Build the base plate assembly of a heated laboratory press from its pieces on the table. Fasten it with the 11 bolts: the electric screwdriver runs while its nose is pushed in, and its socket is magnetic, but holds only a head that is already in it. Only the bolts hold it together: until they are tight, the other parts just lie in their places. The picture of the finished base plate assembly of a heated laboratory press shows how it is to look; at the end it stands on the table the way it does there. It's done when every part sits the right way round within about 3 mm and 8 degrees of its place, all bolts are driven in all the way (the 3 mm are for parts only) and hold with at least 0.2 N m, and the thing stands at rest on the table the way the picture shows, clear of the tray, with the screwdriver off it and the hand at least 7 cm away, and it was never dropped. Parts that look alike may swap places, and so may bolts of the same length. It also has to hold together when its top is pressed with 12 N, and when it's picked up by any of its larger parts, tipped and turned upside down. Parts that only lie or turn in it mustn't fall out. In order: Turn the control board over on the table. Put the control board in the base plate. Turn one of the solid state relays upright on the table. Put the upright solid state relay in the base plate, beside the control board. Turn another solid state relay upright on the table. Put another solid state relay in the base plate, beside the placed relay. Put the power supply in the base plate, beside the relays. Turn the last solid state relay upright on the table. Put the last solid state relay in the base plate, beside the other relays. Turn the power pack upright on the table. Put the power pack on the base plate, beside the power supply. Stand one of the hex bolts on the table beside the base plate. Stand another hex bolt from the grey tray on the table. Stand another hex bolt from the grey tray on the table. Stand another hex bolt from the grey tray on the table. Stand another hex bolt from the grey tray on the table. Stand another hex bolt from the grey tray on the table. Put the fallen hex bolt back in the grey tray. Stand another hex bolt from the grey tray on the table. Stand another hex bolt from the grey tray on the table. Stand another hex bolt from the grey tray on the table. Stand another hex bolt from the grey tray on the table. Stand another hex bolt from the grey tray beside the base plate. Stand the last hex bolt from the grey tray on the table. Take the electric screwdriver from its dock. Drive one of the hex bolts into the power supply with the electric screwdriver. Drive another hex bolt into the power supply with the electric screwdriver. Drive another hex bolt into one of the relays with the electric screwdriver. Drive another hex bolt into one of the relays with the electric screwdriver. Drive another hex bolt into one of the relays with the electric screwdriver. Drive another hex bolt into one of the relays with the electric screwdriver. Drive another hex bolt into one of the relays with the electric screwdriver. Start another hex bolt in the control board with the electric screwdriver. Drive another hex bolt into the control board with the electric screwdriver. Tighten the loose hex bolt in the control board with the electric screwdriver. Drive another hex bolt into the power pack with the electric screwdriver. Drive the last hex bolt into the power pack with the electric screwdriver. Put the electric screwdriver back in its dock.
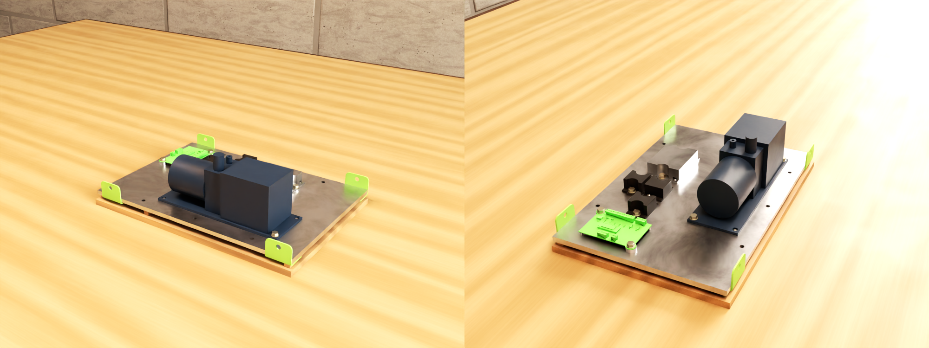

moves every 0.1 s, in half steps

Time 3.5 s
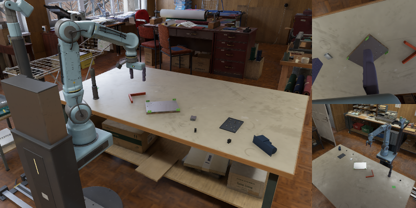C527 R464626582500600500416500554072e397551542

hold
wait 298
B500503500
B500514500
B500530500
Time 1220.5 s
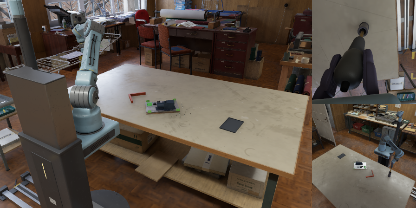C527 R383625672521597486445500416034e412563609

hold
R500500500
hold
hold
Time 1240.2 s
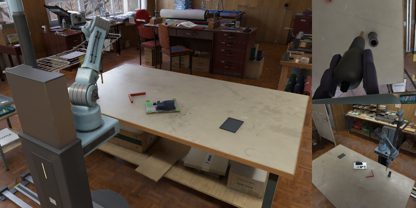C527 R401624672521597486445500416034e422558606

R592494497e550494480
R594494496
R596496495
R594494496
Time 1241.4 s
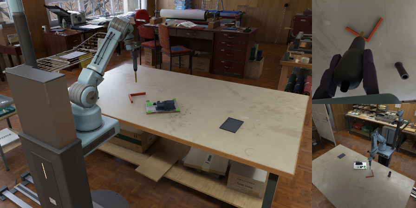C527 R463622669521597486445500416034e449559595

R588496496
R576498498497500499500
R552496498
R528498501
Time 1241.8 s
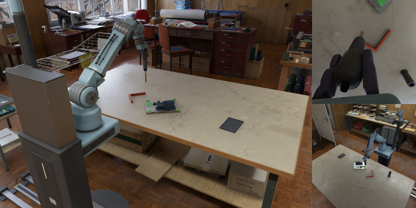C527 R479622668521597485445499417034e454563596

R510496499
hold
R498498501
hold
R500498500
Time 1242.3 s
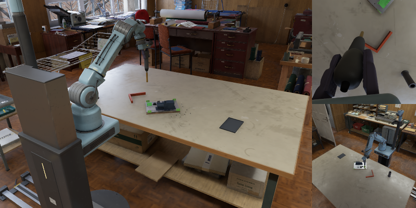C527 R480621668521597485445499416034e454563596

hold
B500499500
B500491500
B500476500
B500461500
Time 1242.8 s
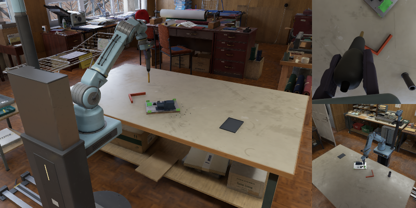C527 R486621664521597485445499416034e458563594

B500454500
B500455500
B500464500
B500477500
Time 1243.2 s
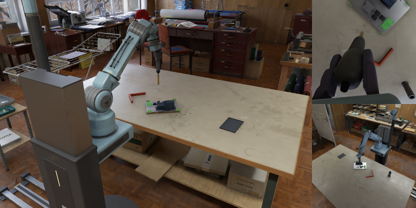C527 R502621654521597485445499417034e474563583

hold
hold
hold
hold
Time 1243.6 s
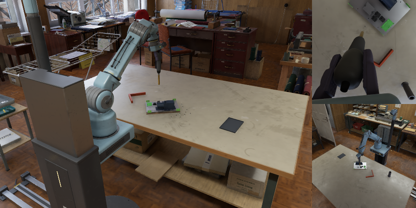C527 R502621654521597485445499416034e475563582

hold
hold
hold
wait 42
R500494500
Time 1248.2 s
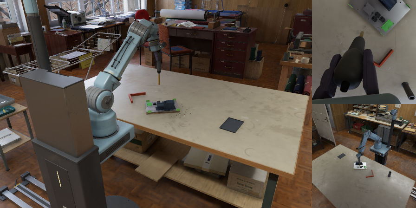C527 R502621654521597485445499416034e475563582

R500488500499500498500
R500480500500500494500
R501474502502500487500
R501472502501500478500
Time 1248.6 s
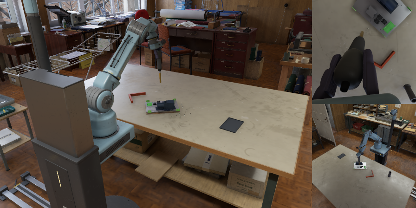C527 R502617654528595485445503417034e473562582

R501472504498500471500
R499472504499500467500
R498472505498500465500
R497468503498500465500
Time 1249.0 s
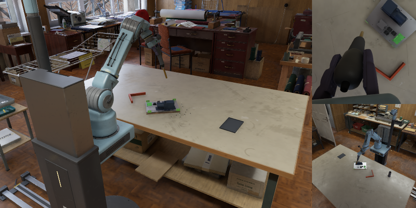C527 R502611655551585484447515417034e466558583

R493464505498500465500
R493460505498500465500
R489458504498500465500
R487456505500498464500
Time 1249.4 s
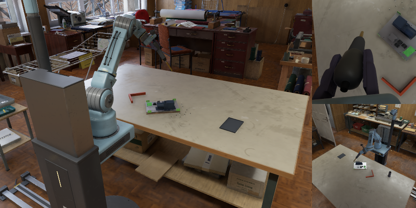C527 R500603656571568482453528416034e456555585

R482454504500498464500
R480450505498500465500
R475448507498500465500
R473446508498500465500e461498510
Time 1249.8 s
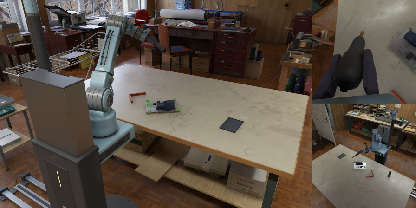C527 R496592657587547482462538416034e447553586

R470444506498500465500
R468444505498500465500
R462440505498500465500
R457438505498500465500
